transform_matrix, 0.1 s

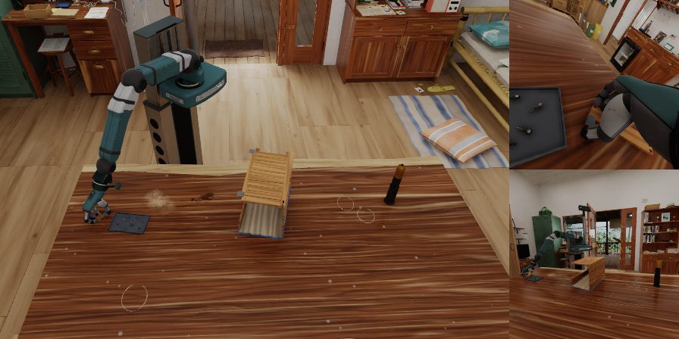R 160 -697 -4, 24 -5 -97, -21 -98 0, 13, tips 17 25 106, 18 63 107, 6 44 71. Base. Camera 1282 -1171 1282, -42 59 -69, 81 59 1
matrix: 0.949 -0.206 0.238 0.160 -0.199 -0.978 -0.053 -0.697 0.243 0.003 -0.970 -0.004; gripper: 0.013; thumb: 0.017 0.025 0.106; index: 0.018 0.063 0.107; middle: 0.006 0.044 0.071
base: 0.000 0.000 0.000

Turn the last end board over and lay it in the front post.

matrix: 0.949 -0.206 0.237 0.160 -0.199 -0.979 -0.054 -0.697 0.243 0.004 -0.970 -0.005; gripper: 0.000; thumb: 0.018 0.032 0.104; index: 0.019 0.055 0.105; middle: 0.006 0.044 0.068
